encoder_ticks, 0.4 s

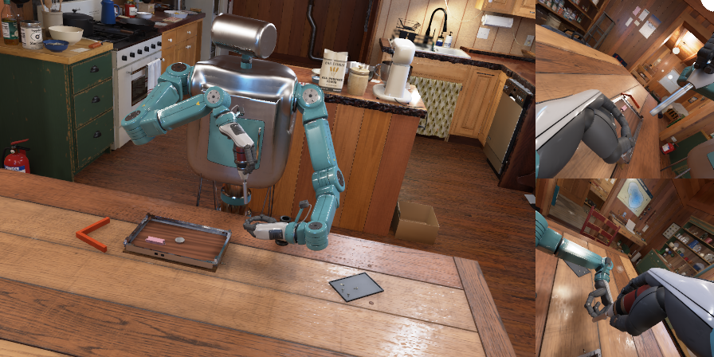R joints 76 10 -61 114 50 -85 42, 422 89 320, 5 14 -99, 67 73 14, 26, tips 16 25 124, 24 66 125, 6 66 124. L joints 40 24 -24 59 110 -94 -2, 437 133 160, -75 -65 -14, -66 73 18, 0, tips 18 -40 106, 19 -52 107, 7 -44 66. Torso joints 319. Base. Camera 1669 293 911, -89 -9 -44, -16 98 12
2912,2166,1350,3345,2615,1078,2525,26,16,25,124,24,66,125,6,66,124,2505,2325,1772,2721,3295,975,2021,0,18,-40,106,19,-52,107,7,-44,66,319,0,0,2048

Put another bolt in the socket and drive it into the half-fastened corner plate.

2914,2279,1395,3421,2691,1001,2522,11,19,58,111,21,52,120,6,53,119,2372,2430,1717,3066,2972,1329,2224,2,18,-34,107,18,-59,108,7,-42,73,320,0,0,2048
